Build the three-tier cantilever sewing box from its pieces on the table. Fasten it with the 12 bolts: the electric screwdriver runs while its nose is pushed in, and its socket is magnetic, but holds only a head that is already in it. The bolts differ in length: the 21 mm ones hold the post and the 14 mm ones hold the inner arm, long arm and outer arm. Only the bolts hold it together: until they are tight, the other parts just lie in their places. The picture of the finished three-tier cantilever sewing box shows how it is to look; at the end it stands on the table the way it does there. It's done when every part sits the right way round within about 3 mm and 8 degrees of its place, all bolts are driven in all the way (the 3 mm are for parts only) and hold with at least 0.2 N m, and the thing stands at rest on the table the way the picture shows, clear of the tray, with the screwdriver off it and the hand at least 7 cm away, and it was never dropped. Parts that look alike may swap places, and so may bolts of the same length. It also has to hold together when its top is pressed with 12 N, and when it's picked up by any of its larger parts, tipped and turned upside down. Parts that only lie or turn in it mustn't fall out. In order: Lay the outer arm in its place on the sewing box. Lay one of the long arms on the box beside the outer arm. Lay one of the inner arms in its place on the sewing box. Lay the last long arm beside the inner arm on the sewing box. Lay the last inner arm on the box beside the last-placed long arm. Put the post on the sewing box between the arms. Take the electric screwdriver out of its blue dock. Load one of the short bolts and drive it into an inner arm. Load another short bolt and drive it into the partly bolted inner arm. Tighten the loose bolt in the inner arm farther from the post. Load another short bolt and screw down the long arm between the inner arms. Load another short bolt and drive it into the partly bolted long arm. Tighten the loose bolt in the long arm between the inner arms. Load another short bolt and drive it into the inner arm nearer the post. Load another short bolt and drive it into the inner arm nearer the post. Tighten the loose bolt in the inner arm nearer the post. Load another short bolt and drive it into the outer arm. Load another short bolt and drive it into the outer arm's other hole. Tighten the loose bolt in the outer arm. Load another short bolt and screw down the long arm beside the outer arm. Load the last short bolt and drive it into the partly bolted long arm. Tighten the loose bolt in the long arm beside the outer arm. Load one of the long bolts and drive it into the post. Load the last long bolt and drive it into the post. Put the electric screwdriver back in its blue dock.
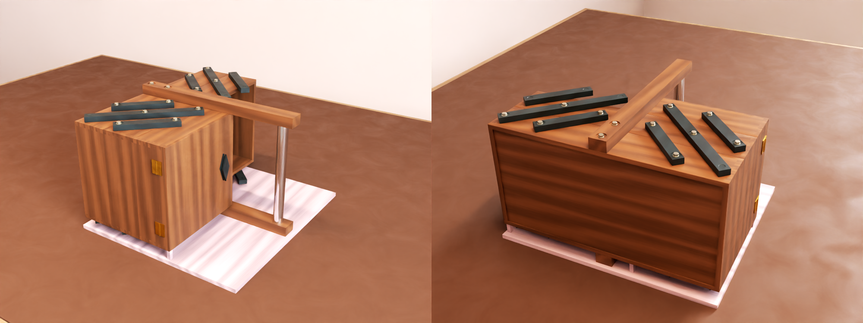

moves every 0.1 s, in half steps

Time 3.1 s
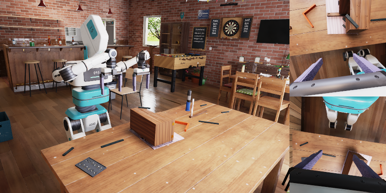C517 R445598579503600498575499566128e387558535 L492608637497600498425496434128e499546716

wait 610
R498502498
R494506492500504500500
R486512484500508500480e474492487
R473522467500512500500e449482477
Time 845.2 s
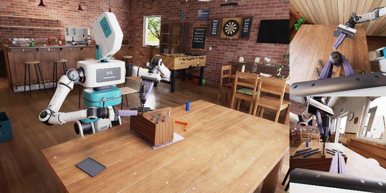C517 R490616534596511526526501404002e352627531 L493598555464582455419497558034e542578650

hold
hold
hold
L500510498
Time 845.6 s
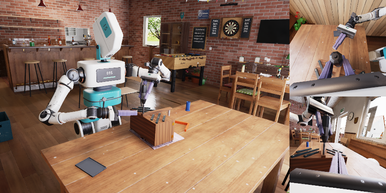C517 R490616534596511526526501404002e352627531 L493598555465582455419497558034e542578650

hold
hold
hold
hold
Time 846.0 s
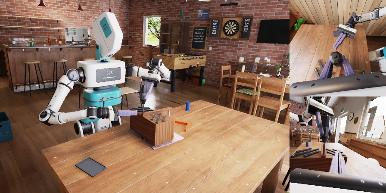C517 R490616534596511526526501404002e352627531 L493598555464582455419497558034e542578650

hold
L500510500
hold
hold
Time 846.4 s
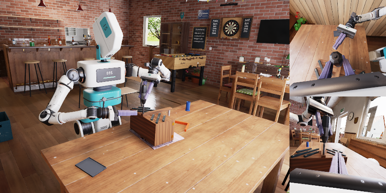C517 R490616534596511526526501404002e352627531 L493598555465582455419497558034e542578650

L500510498
hold
hold
hold
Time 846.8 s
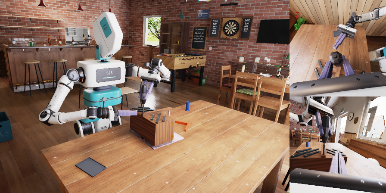C517 R490616534596511526526501404002e352627531 L493598555464582455419497558034e542578650

hold
hold
hold
hold
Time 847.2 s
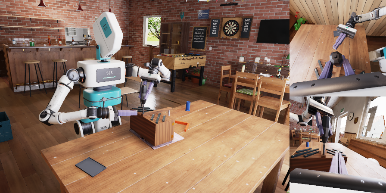C517 R490616534596511526526501404002e352627531 L493598555464582455419497558034e542578650

hold
hold
hold
hold
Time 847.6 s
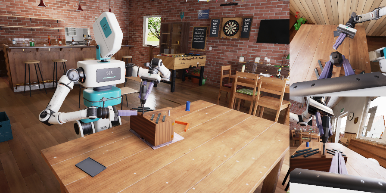C517 R490616534596511526526501404002e352627531 L493598555465582455419497558034e542578650

Le496526490
hold
hold
hold
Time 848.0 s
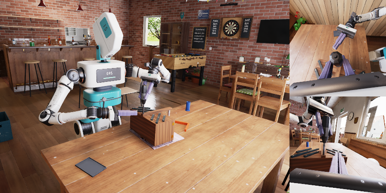C517 R490616534596511526526501404002e352627531 L493598555465582455419497558034e542581648

hold
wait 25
R504502500
R512502502 L500504498
R522502507 L500498498
